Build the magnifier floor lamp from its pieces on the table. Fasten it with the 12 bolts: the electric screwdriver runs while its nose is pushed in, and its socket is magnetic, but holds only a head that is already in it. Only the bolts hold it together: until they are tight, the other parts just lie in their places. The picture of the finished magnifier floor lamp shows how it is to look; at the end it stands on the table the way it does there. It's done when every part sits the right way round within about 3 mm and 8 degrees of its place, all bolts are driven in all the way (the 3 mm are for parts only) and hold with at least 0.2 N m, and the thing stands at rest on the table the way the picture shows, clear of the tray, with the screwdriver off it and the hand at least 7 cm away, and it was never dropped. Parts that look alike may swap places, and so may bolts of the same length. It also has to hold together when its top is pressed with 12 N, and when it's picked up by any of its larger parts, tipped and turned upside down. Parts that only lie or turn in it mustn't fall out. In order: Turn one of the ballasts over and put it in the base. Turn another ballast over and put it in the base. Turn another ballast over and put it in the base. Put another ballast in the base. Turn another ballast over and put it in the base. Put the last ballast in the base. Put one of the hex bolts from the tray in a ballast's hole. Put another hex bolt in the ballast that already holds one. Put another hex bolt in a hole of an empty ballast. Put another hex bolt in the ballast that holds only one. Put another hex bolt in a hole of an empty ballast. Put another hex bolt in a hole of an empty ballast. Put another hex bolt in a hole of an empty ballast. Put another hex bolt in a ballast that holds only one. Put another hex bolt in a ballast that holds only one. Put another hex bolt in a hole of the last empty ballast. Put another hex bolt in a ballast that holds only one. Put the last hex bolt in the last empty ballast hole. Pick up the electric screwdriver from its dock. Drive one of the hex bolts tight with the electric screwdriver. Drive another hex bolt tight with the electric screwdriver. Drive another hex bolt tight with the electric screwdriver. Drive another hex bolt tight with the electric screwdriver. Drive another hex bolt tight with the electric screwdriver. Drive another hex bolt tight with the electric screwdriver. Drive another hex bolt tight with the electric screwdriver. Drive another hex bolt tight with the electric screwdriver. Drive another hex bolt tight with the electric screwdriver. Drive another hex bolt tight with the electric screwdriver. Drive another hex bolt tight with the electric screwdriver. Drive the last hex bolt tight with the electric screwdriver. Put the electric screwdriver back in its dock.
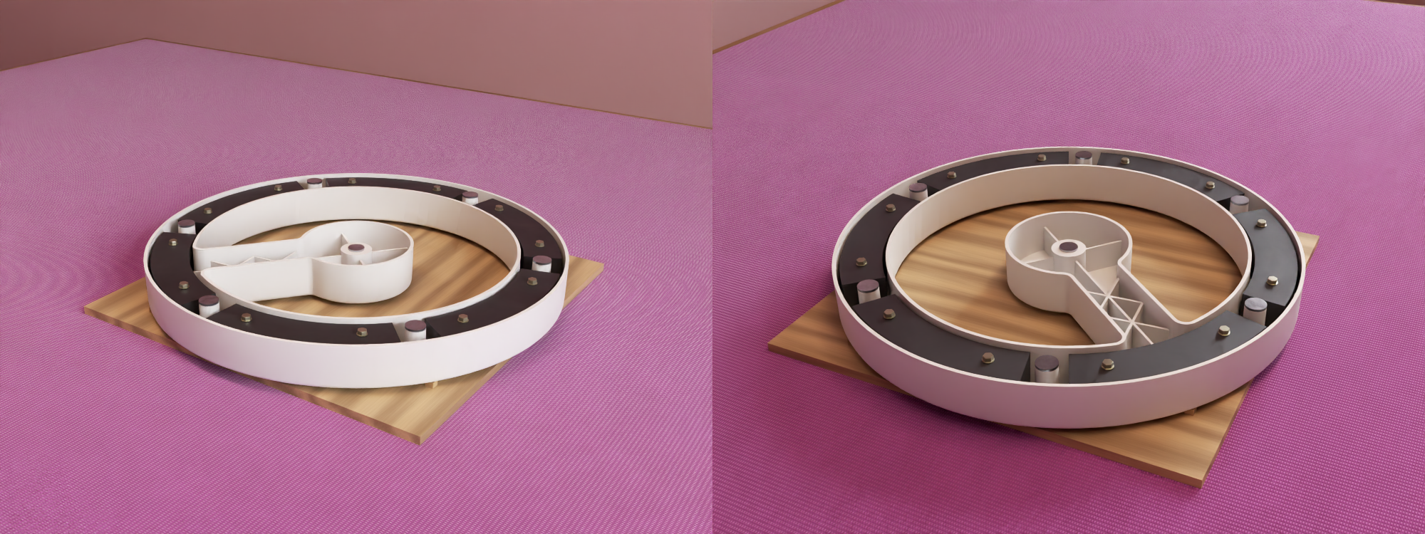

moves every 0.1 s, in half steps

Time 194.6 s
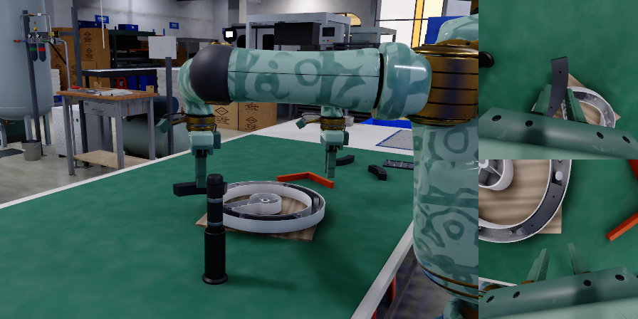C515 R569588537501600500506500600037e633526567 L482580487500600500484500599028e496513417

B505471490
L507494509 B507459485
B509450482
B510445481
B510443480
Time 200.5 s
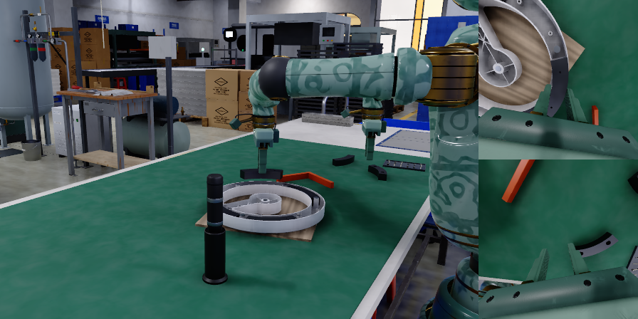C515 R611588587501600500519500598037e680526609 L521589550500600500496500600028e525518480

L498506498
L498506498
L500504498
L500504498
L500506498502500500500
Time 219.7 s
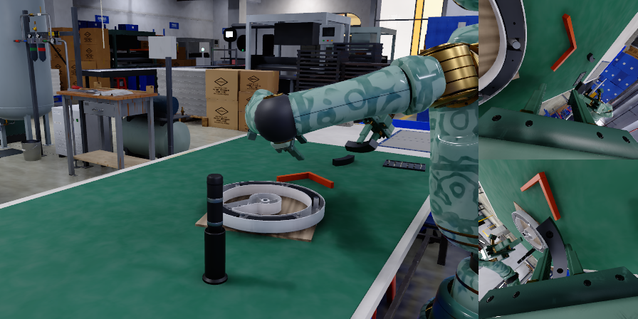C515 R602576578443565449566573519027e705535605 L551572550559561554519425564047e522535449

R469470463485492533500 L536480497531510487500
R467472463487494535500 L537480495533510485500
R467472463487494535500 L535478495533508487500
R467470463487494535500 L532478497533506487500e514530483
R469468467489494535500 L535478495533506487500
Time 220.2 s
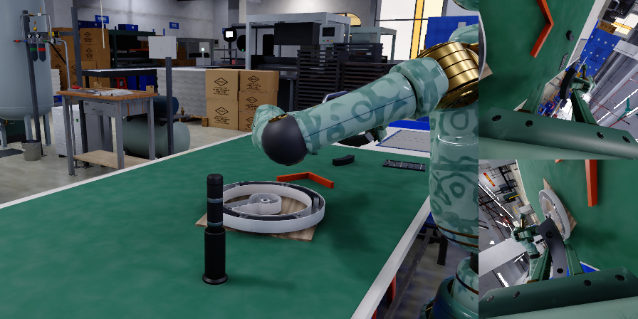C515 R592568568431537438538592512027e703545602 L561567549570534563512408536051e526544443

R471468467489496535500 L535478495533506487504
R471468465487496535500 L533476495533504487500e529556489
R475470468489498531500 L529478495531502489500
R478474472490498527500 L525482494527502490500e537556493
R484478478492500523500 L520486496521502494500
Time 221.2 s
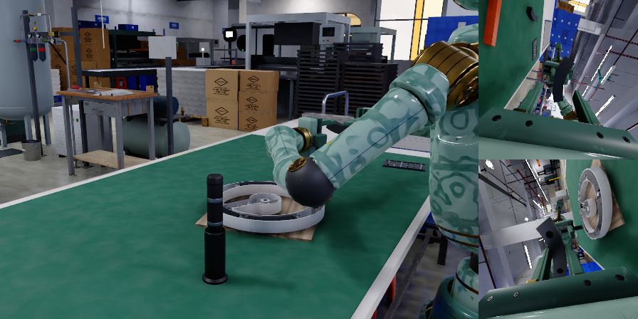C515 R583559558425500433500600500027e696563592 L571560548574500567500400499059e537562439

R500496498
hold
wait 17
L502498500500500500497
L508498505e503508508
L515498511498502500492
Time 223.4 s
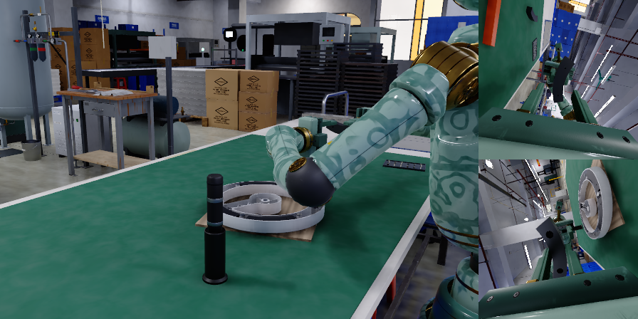C515 R583559558425500433500600500027e696563592 L571560548574500567501400499053e537563440

L526496520
L534494527498502502497
L532494525498502502500
L524496520
L519498514
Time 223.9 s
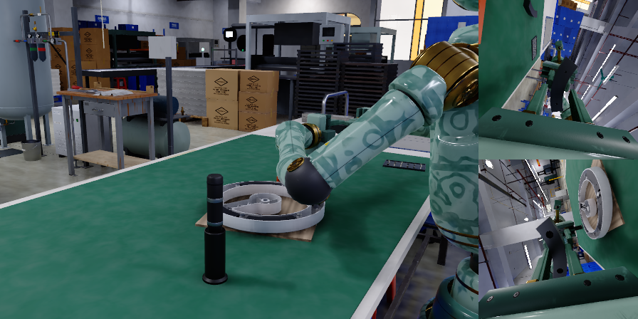C515 R583559558425500433500600500027e696563592 L579559555575502566501400501042e538564447

L515498509
L510498505
L504500502500500500503
hold
L500498498500500500460
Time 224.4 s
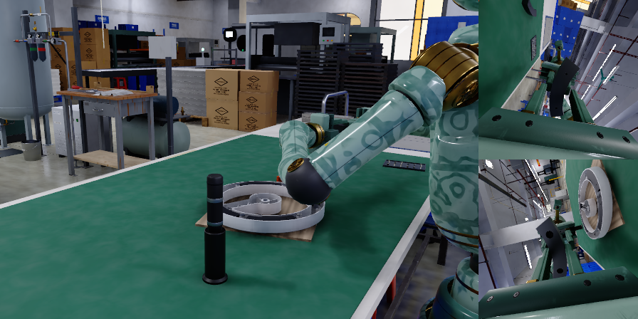C515 R583559558425500433500600500027e696563592 L581559556575502566501400501045e538565449

L500498498500500500460
L500498498500500500472
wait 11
R502500500500500500515
hold
hold
hold
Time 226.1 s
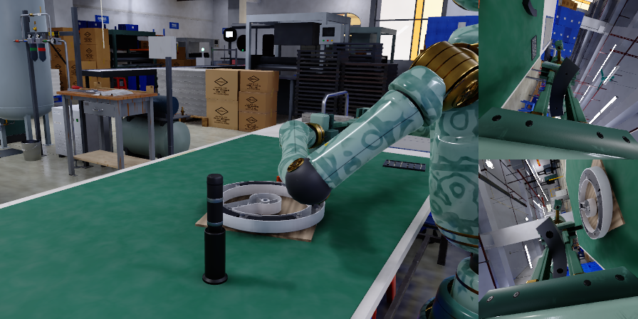C515 R583559558425500433500600500027e696563592 L581559556575502566501400501028e538565449

hold
hold
hold
hold
R502498500 L500496498
R509498507 L495496493
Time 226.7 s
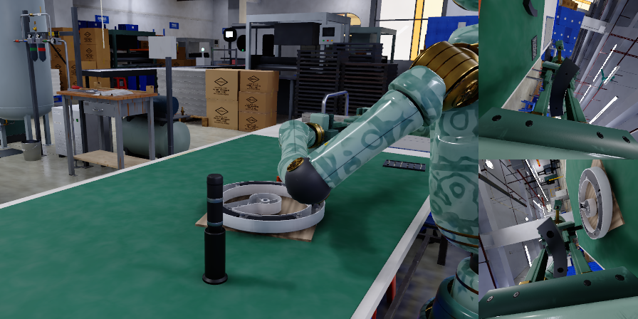C515 R583559558425500433500600500042e696563592 L580559556575502566502400502028e538565448

R521500516502500500500 L487498489502500502500
R538502529506500501500e532496497 L477502486501500510500
R547502540512500499500 L469504487500502518500
R531502531524498498500 L461506488500502526500
R513502517534496499500 L453510488499502530500
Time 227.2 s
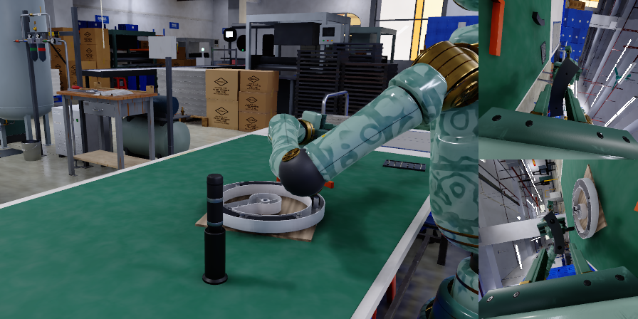C515 R592560566426510434501599514042e704559594 L572561553575516565519402502028e534560446

R505502510536496499500 L447512487497504532500
R507504511538494497500 L445510487497506534500
R507504509536494497500 L447508487499506536500
R507502511536492497500 L445510487499506536500
R507502511536490497500 L445512485497508534500
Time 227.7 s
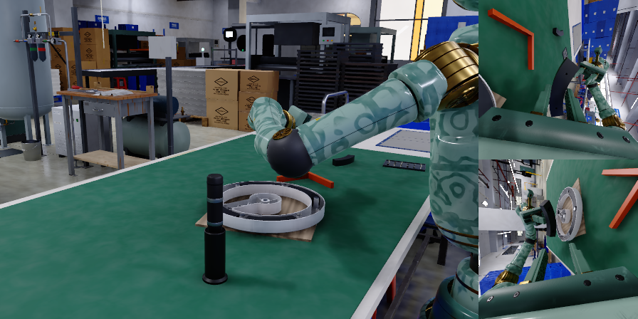C515 R593561569430535437501588548042e703551599 L556565549569542559551414503028e528550445

R507502511536490497500 L445512487497510532500
R507502511536490497500 L447510485497510532500
R507502511537488495500 L447508483497512534500
R507500511535486495500 L445510483495512534500
R507500511535484495500 L445512485495514532500
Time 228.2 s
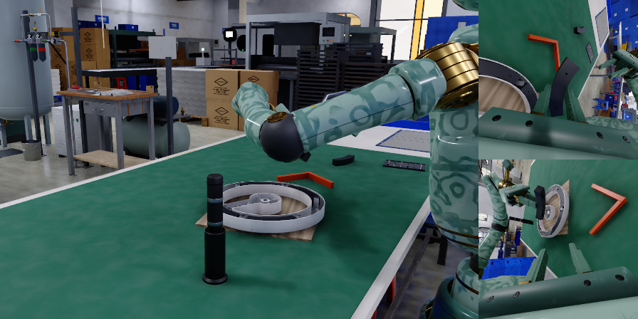C515 R595562573439557445496567574042e700544603 L540569545557566549576435499028e525543447

R509500511535484495500 L445512485495516530500
R509500511533484493500 L447510485493514530500
R509502513533482493500 L445508483493516532500
R509502513531480493500 L445508483493518530500
R509500513531480491500 L443508485491518529500
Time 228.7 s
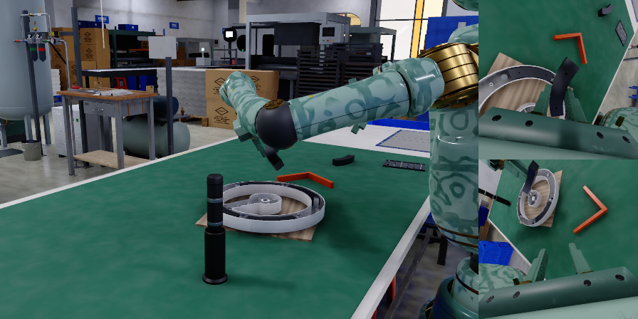C515 R597563577452576457484541590042e694537606 L525573541542583536591459489028e523538452

R509500511529480491500 L445508485491518529500
R509500511529478491500 L447506485489518529500
R509498511529478491500 L447506485490518527500
R509500511527476488500 L447506485490520525500
R509500513527476488500 L445506483488522527500
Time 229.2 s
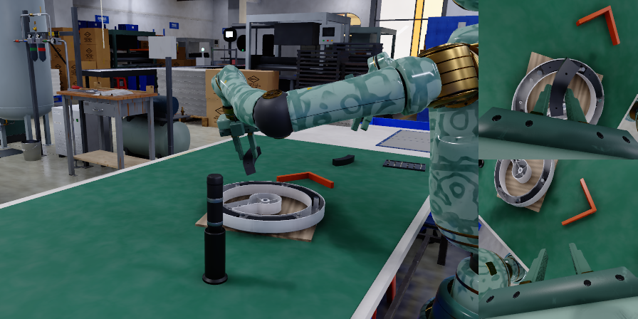C515 R599563580466589469469520593042e687531608 L511576537525594521595480476028e522534458

R509498513527476488500 L445508483486520527500
R511498513525476486500 L445508485486520525500
R511498513524474484500 L443510483484522523500
R509498513524474484500 L447514483484520523500
R511496513522474484500 L461534486488516517500
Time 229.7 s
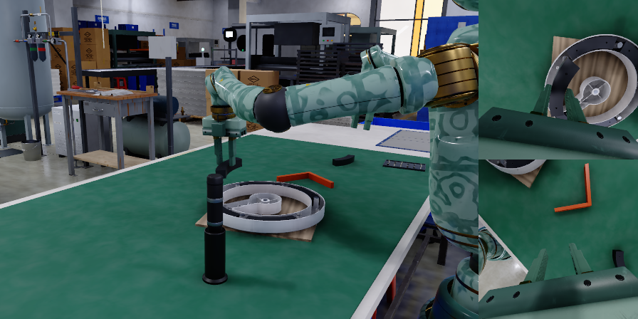C515 R602563584486598487446503584042e678524609 L494580532503600502590498457028e523532465

R511496511520474484500 L477550490493510511500
R509496511517478485500 L488542495
R507496509515482487500 L496524500
R507496507511486491500 L502510500500500500500
R506498505507492495500
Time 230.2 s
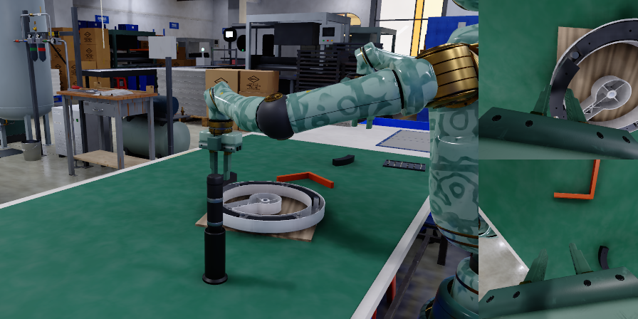C515 R603562587498600499433500574042e672518608 L491589532500600500589500454028e524536467

R504498500502496496500
hold
hold
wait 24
L500496498
L500500498
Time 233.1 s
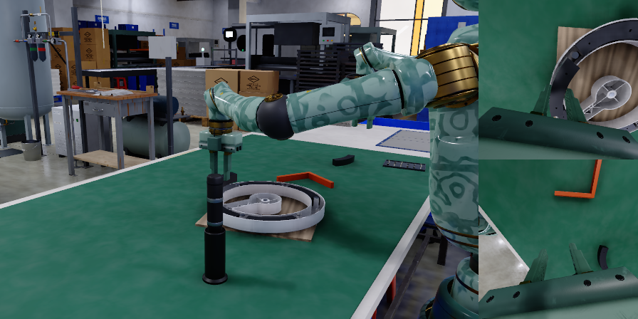C515 R604562587500600500431500573042e672518608 L491590531500600500589500454028e524536467

L500504500
L502504500
L502504500498500500500
L502504500
L502504500
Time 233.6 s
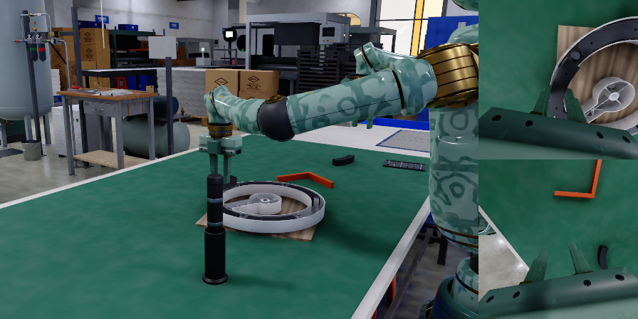C515 R604562587500600500431500573042e672518608 L491592532500600499589499454028e525537468

L502506498
L502506498
L502504498
L502504500
L502504500
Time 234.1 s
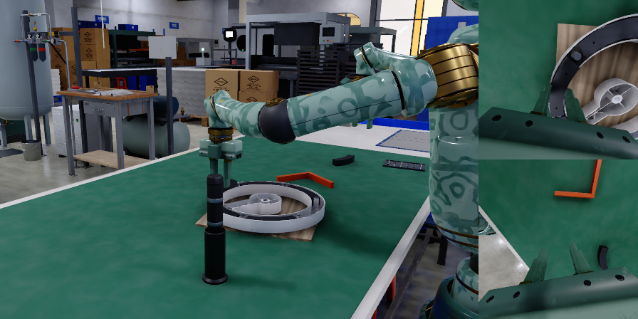C515 R604562587500600500431500573042e672518608 L492595532501600499589499454028e525539468

L502504500
L500504500
L500504500
L502504498
hold
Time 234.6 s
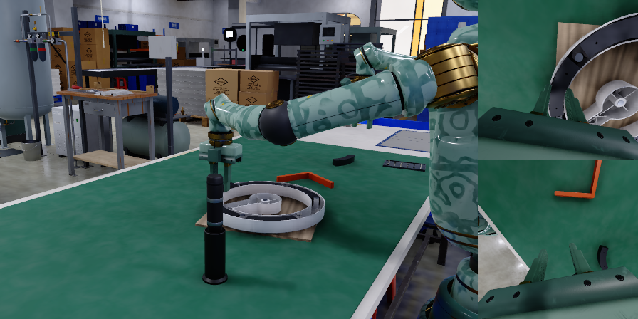C515 R604562587500600500431500573042e672518608 L492598532500600499589499454028e526540469

hold
hold
L500496500
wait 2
L502496498500500500515
L502496498500500500510
hold
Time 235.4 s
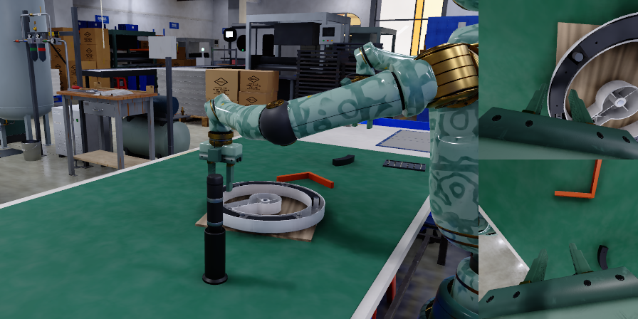C515 R604562587500600500431500573042e672518608 L492597532500600499589499454043e526540468

hold
hold
hold
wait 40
R502500504 L500496500
R501504512 L500488498
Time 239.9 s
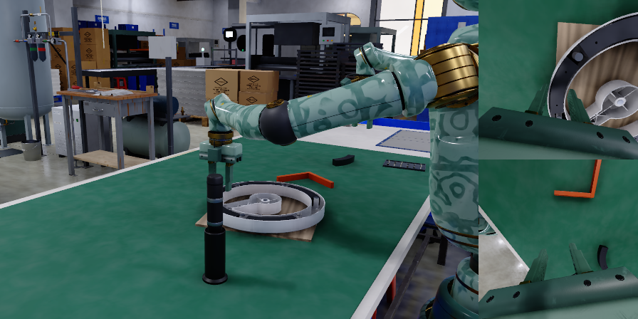C515 R604562588500600500431500573042e672518608 L492597532500600499589499454038e526540468

R502512526500500500505 L502474498
R504520545 L502458498
R508528565 L502454500
R511532581 L502464500
R512534589 L500478498
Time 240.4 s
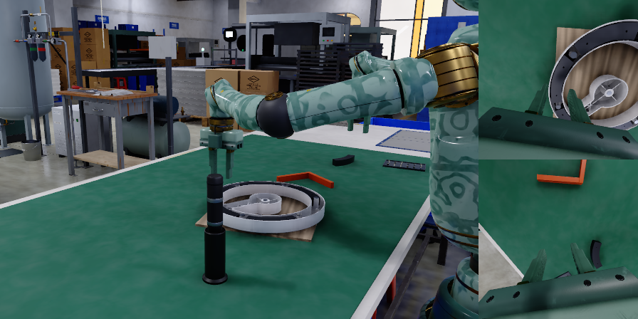C515 R605570605500600499431501573047e676523609 L492587532500600499589499454038e524536467

R512536589
R512538591502500502504
R510536593
R508534591 L502498500
R510534589
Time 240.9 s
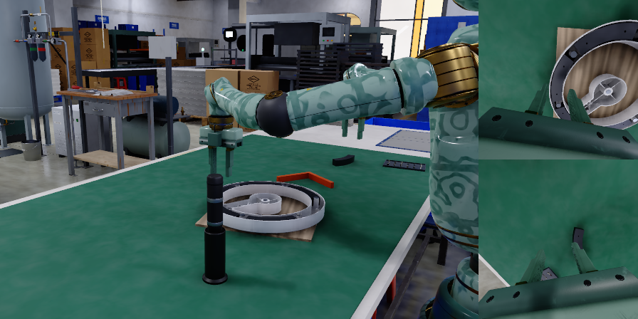C515 R608580630500600499431501573051e676530607 L492587531500600499589499454038e524535467

R510532585502500500504
R509528577
R506524565
R504518543
R502510524
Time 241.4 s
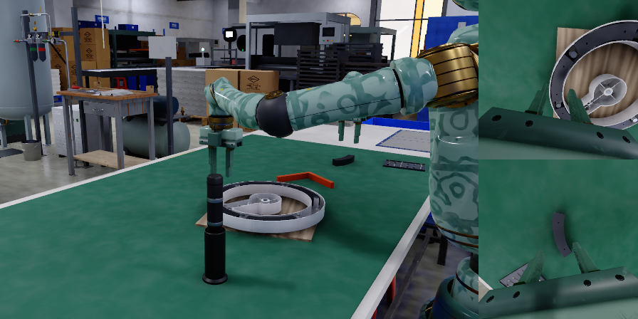C515 R610587647500600499431501573055e668532605 L492587532500600499589499454038e524535467

hold
R500498502
hold
hold
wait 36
R500502500502500500503
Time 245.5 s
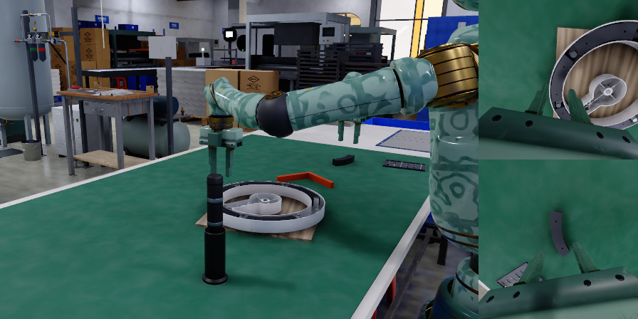C515 R610587648500600500431500573055e668533605 L492587531500600499589499454038e524535467

R498512498
R498524496500500500489
R497540492
R495552490500502500494
R495550493
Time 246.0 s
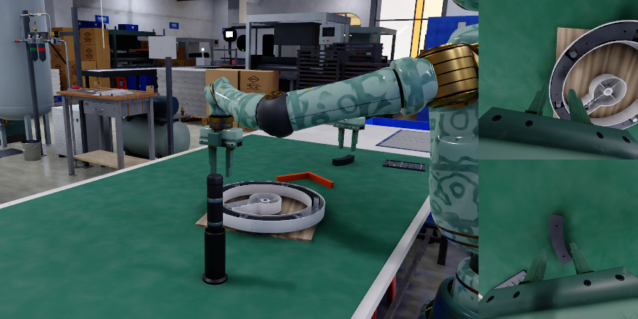C515 R609596647500600500432500573044e667537604 L492587531500600499589499454038e524535467

R498540498502500500500
R500528498
R500518500
R500508500
R500500498500500500503
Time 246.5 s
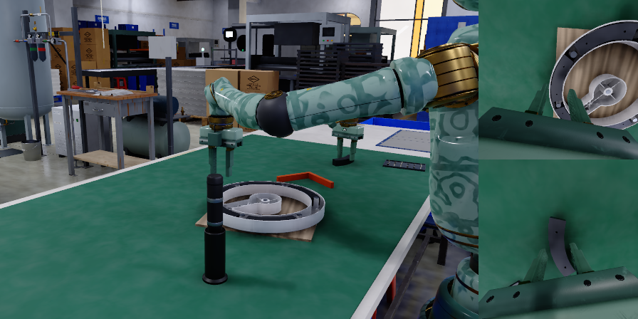C515 R608604646500600501432499573044e665540602 L492587531500600499589499454038e524535467

hold
R502498500500500500460
R502498500500500500460
R502500500500500500490
R500498500500500500490
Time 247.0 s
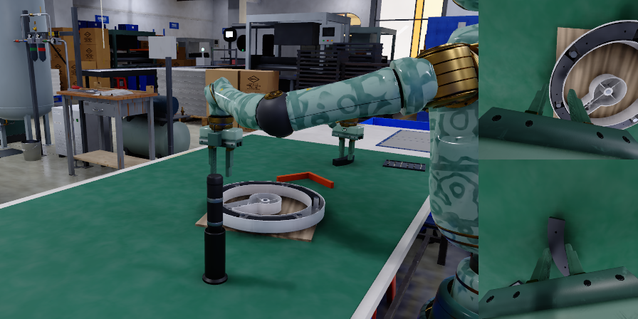C515 R609604646500600500432500573028e665540602 L492587531500600499589499454038e524535467

R500498500502500500490
hold
hold
R502500500500500500500
hold
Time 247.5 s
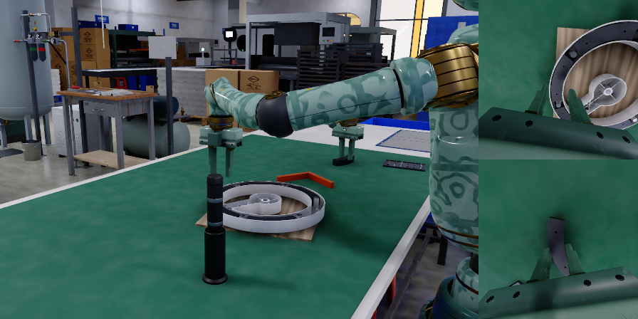C515 R609604646500600501432500573028e665540602 L492587531500600499589499454038e524535467

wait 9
R500498500
R500490500
R500480498
R499458494
R497438486
